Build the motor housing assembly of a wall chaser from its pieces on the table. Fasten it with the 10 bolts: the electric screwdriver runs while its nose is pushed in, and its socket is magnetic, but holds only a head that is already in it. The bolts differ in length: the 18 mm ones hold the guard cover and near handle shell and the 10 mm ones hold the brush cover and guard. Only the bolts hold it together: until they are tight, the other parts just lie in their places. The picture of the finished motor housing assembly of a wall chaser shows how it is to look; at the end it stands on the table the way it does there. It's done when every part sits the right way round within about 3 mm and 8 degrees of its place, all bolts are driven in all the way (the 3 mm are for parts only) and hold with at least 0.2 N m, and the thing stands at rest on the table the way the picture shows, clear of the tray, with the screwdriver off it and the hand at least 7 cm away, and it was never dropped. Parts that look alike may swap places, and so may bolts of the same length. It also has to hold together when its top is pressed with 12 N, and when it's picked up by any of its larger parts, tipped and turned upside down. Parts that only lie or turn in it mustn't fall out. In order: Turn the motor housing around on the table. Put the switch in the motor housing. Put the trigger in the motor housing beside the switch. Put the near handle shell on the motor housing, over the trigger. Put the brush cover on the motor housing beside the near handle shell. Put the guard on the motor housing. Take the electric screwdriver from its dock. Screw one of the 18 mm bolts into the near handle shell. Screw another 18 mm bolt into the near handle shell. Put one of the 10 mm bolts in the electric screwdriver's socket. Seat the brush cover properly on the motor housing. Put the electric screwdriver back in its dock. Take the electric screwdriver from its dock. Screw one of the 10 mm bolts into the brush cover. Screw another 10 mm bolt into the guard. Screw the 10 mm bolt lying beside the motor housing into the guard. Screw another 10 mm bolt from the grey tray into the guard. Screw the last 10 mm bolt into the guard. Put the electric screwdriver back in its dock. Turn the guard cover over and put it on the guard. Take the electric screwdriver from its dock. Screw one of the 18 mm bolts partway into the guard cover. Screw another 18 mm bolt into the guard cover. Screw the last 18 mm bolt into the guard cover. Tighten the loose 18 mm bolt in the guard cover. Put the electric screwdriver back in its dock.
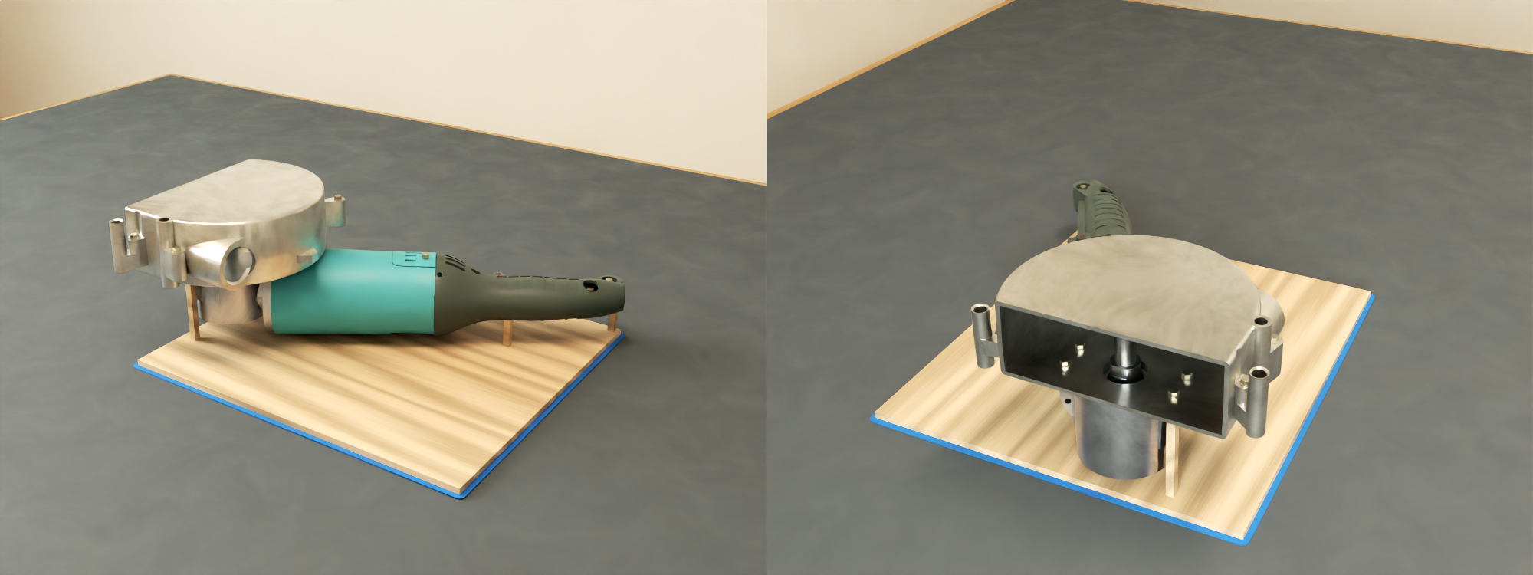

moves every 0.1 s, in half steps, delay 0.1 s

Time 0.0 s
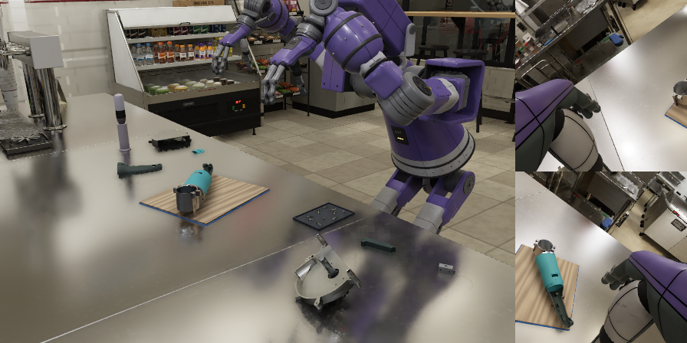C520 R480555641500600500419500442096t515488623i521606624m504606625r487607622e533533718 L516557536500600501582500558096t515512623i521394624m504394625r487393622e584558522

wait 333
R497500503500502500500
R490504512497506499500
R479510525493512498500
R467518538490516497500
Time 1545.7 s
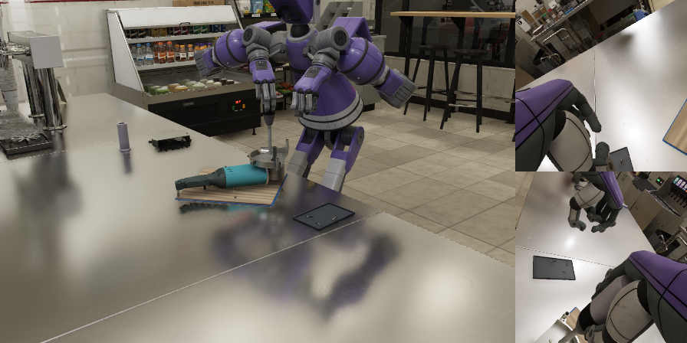C520 R507578604504600496509496401029t516523624i524567625m506567625r490543555e455554685 L531579569499600501563500578007t518469606i518437608m506457574r490460566e604570614

hold
hold
hold
hold
hold
hold
hold
hold
hold
hold
hold
Rt502530490
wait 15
R500494500 L498502501t500499500
R501474502 L488510502500506500500t500497499i500503499m500499499
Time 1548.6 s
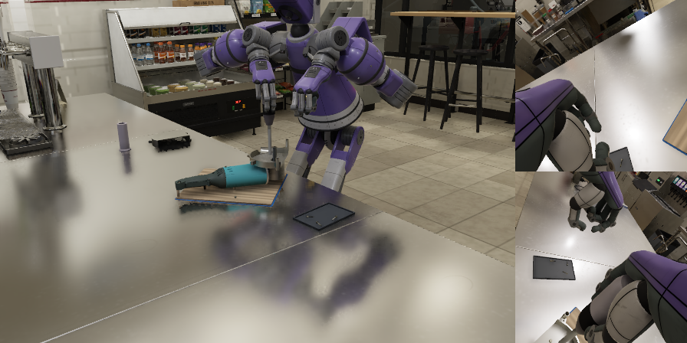C520 R507578604504600496509496401029t515523624i524567625m506567625r490543555e455554685 L531579569499600501563500578007t518469606i518437608m506457574r490460566e604570614

R495454510500502500500 L474520505500512500500t501492497i502508497m500500497r500500497
R468452529500508500500 L459532509500520500500t501489494i502511494m500500497
R438464546501512502500e455480540 L445540512500526500500t501491496i502509496m500500497r500500497
R418474560503516501500 L433546514500528500500t499506503i499494503m500500502r500500503
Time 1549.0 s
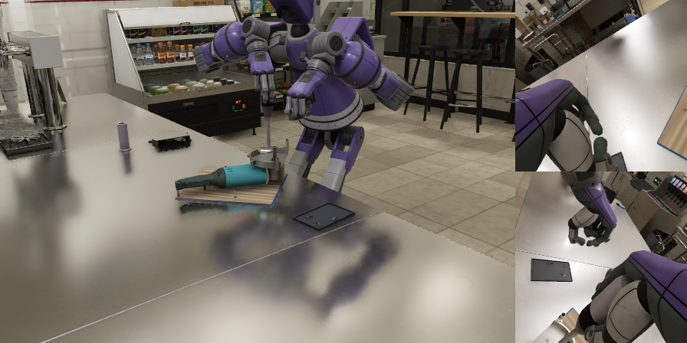C520 R502570608504600496505496400029t515523624i524567625m506567625r490543555e450550689 L524584570499600501571500570000t518460602i519446604m506457571r490460563e599573613

R414482568502518499500 L431548515500530500500m500500502r500500503
R414490568502518499500 L436548513498530501500m500500502
R414494568503518501500 L440550511498530501500i499498501m500500502
R416494567503520501500e455496576 L443548512500530500500
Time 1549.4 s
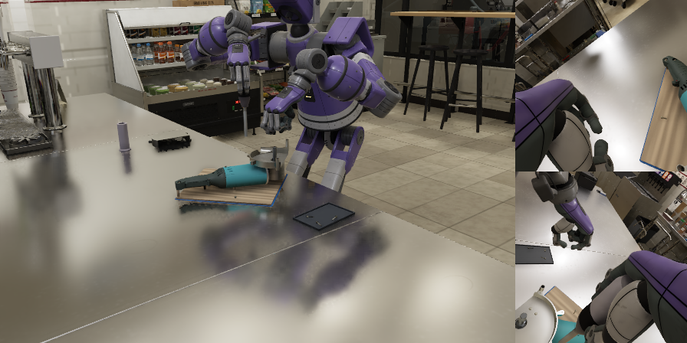C520 R483567623503600496492496400029t515523624i524567625m506567625r490543555e438551704 L509595573500600501585500552004t517467606i518439608m506457573r490460566e590578613

R417492569503520501500 L441546513500532500500
R413490570503520501500 L436546517501532502500
R413492570504518501500 L434546518501530502500
R415492571503518501500 L433546516498530501500
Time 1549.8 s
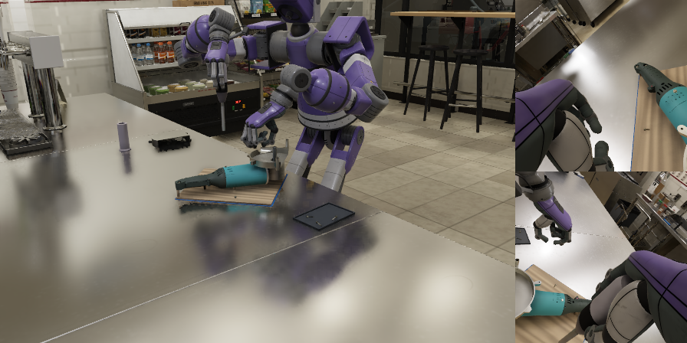C520 R465566637502600497478497403029t515523624i524567625m506567625r490543555e430551722 L496605576500600502595500531004t517467606i518439608m506457574r490460566e579581614

R417496571503518501500 L435552515498530501500
R420498568503518501500e485496582 L446560509500524500500
R422498565503518501500 L459570504500518500500
R421496563503518501500 L478574504
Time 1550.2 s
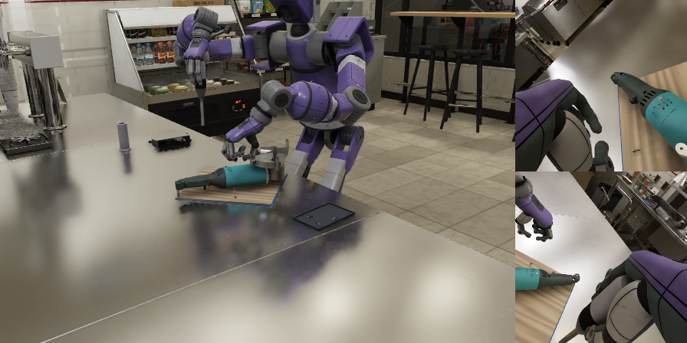C520 R447566653501600498464498407029t515523624i524567625m506567625r490543555e427551740 L483618578500600502599499511004t517467606i518439608m506457574r490460566e567584617

R425492562503518501500 L491568505499502503500
R436492553503516501500 L499558503
R451492541501512502500 L501546497
R473494520 L501524497
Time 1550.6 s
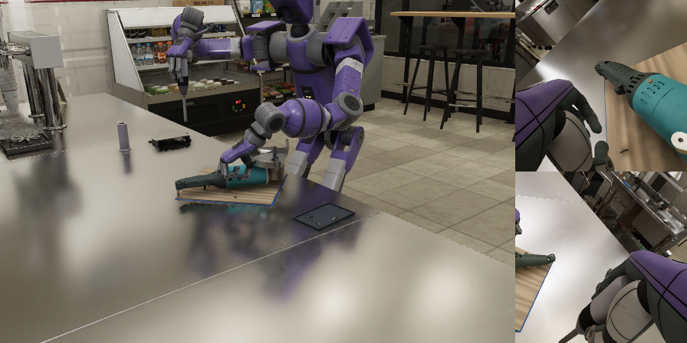C520 R431565665500600499453499412029t515523624i524567625m506567625r490543555e427551753 L481631579499600501600500509004t517467606i518439608m506457574r490460566e565588619

hold
hold
hold
hold
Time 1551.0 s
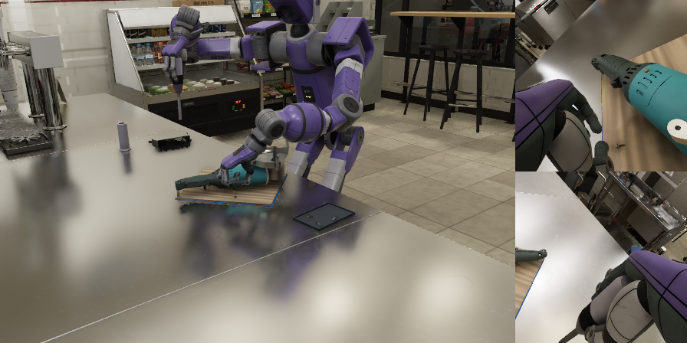C520 R429564666499600499452499412029t515523624i524567625m506567625r490543555e427551754 L481634578499600501600501509004t517467606i518439608m506457574r490460566e565589620

hold
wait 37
L500502500
L501520508
L501538515
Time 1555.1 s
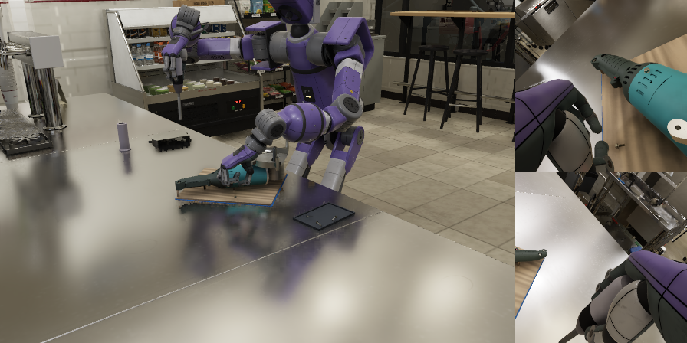C520 R429564666499600499452499412029t515523624i524567625m506567625r490543555e427551754 L481635579499600501600501509004t517467606i518439608m506457574r490460566e565590620

L500540513497502499500
L500534506
Ri497484495 L501522502500500500500
L500512500
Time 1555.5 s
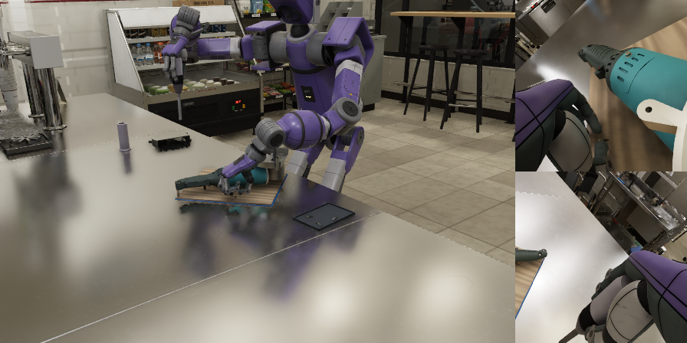C520 R429564666499600499452499412029t515523624i524567625m506567625r490543555e427551754 L481643581500600500600500508004t517467606i518439608m506457574r490460566e565592622

L500504500
hold
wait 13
L501502502
L499502503
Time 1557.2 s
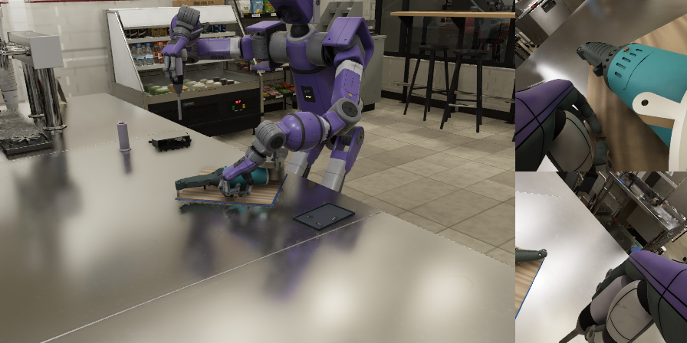C520 R429564666499600499452499412029t515523624i524567625m506567625r490543555e427551754 L481643581500600501600500508004t517467606i518439608m506457574r490460566e565593622

L499502503
L498502501
L500504500
hold
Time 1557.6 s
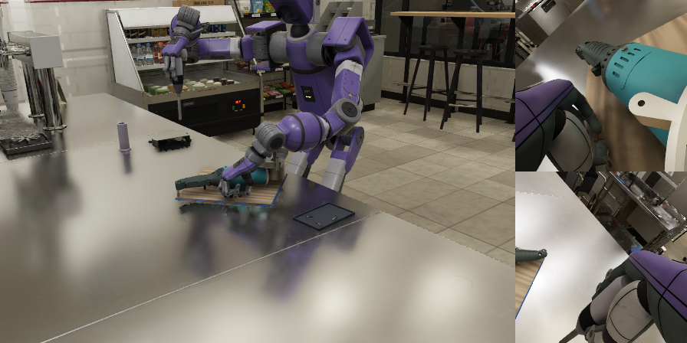C520 R429564666499600499452499412029t515523624i524567625m506567625r490543555e427551754 L481644581500600501600500508004t517467606i518439608m506457574r490460566e565593622

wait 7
Lt500499500i500501500
Lt500495500i500505500
hold
hold
Li500505500
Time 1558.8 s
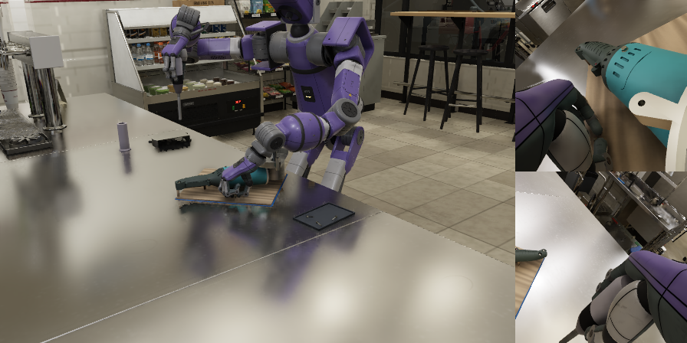C520 R429564666499600499452499412029t515523624i524567625m506567625r490543555e427551754 L481644581500600501600500508000t517463606i518442608m506457574r490460566e565593622

hold
Lt500499500i500505500
Lt500497500i500504500
Lt500497500
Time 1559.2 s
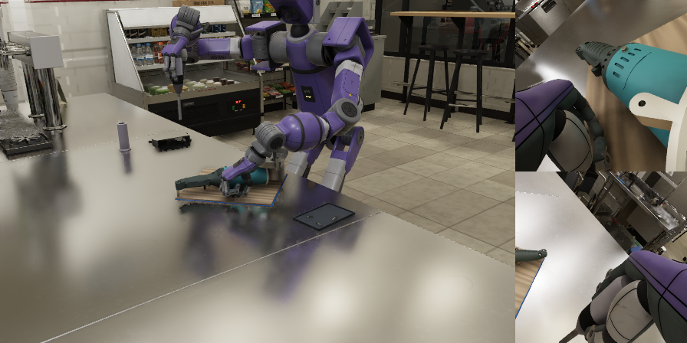C520 R429564666499600499452499412029t515523624i524567625m506567625r490543555e427551754 L481644581500600501600500508000t517462606i519446608m506457574r490460566e565593622

Lt500496500i500503500
Lt501499498i501503498
L503502501t501497497i501505497m500500498r500500498
Lt501496497m500500497r500500497
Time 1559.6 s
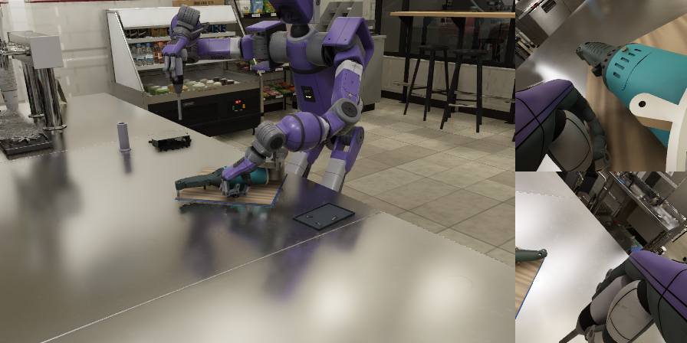C520 R429564666499600499452499412029t515523624i524567625m506567625r490543555e427551754 L481644581500600501600500508000t518460606i519447608m506457574r490460565e565593622

L500500500t500494497i501506497m500500497r500500497
Li501507496m500500497r500500497
Lt501493497m500500497r500500497
Lt501492496i502508495m500500497r500500497
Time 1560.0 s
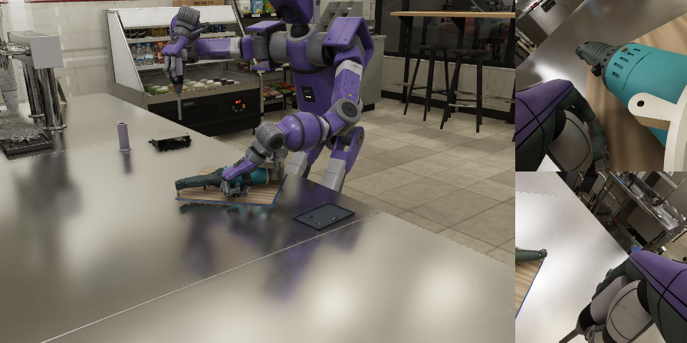C520 R429564666499600499452499412029t515523624i524567625m506567625r490543555e427551754 L481644581500600501600500508000t518460606i519448608m506457569r490460561e565593622

Lm500500497r500499497e489516517
Lt501491495i502509494m500500497
Lm500500497r500499498
Lr500499498
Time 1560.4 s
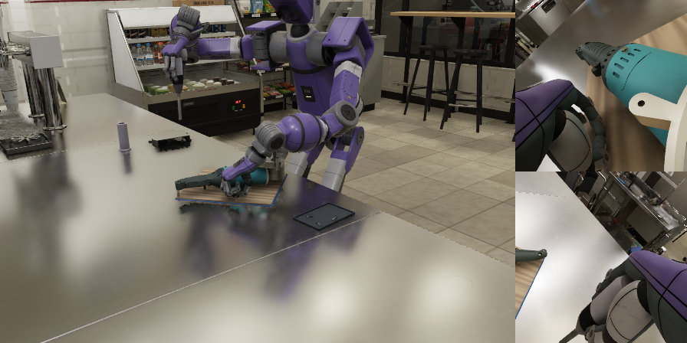C520 R429564666499600499452499412029t515523624i524567625m506567625r490543555e427550754 L481644581500600501600500508000t517460606i519447608m507457566r490459558e564595624

Lm500499498
Lr500499499
hold
Lm500499499
hold
hold
hold
hold
Lt502491495
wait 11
